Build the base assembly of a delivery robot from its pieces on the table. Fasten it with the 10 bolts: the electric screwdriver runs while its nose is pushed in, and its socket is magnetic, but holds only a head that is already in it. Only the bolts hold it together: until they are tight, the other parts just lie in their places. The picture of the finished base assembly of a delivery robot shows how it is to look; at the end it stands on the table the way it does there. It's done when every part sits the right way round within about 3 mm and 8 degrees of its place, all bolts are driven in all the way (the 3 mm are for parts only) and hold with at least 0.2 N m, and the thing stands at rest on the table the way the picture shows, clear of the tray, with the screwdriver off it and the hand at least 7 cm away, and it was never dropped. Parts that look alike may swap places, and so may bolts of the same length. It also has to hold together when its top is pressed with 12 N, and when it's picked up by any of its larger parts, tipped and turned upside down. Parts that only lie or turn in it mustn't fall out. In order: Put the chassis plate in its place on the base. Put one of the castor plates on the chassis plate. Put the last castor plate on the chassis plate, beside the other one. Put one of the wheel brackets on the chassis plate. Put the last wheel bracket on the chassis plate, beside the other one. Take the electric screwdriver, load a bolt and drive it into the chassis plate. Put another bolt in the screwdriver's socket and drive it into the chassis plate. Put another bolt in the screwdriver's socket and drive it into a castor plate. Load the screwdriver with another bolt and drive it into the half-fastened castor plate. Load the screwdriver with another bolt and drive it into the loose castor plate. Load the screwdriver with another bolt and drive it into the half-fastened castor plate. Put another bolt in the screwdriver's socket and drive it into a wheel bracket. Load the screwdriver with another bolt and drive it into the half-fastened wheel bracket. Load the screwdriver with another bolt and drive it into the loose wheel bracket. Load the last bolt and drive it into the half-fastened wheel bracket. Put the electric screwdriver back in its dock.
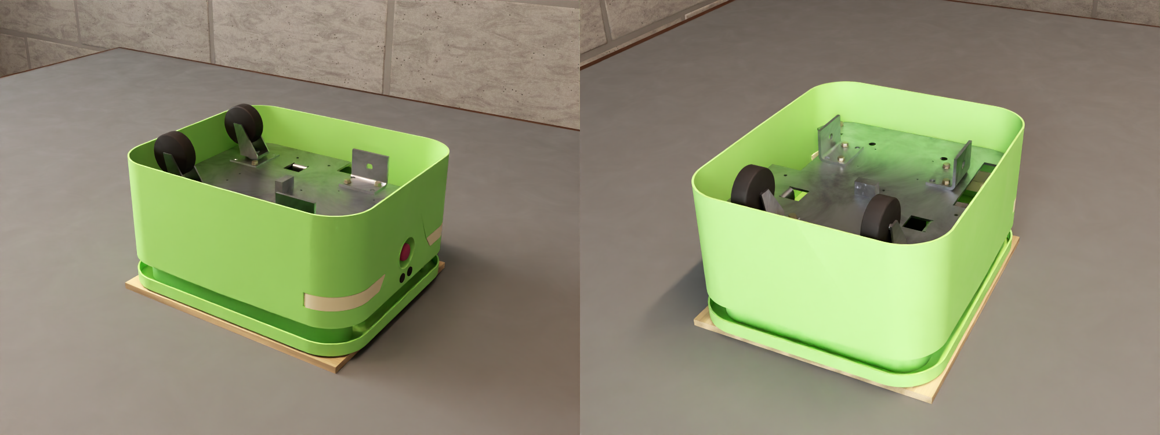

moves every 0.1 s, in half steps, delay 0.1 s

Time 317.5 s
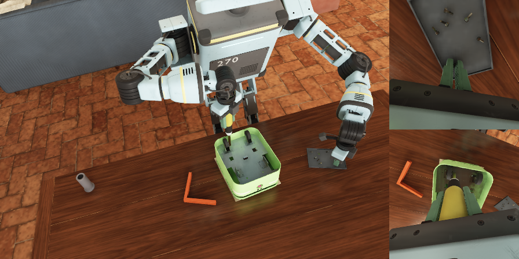C550 R505719427500600500572500569036e427661427 L614779412500600500565500576006e638713484

R498504501501500502500
hold
L505500496
L510500491
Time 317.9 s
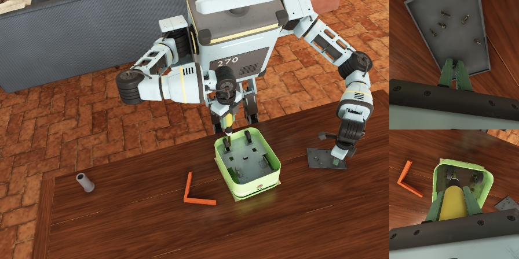C550 R505719427500600499572500569036e427661427 L614779413500600500565500576009e638713485

L513500487
L511500488
L508502491
L504502494
